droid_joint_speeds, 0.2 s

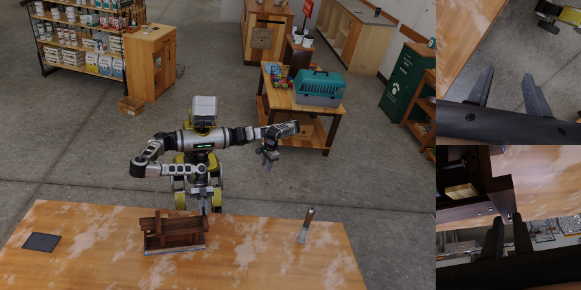R joints 102 29 -100 124 -130 87 -81, 466 -65 193, 73 -1 -69, 0 100 -2, 14. L joints 146 72 -112 122 -59 108 -28, 298 299 301, 0 1 -100, -98 -17 0, 41. Torso joints 334. Base. Camera 1472 -316 1346, -78 23 -58, 22 97 8

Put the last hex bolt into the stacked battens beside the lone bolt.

[0.09, 0.01, 0.09, 0.06, 0.14, 0.07, -0.01, 0.87, 0.00, 0.00, 0.00, 0.00, 0.00, 0.00, 0.00, 0.63, 0.000, 0.000, 0.000, 0.00]
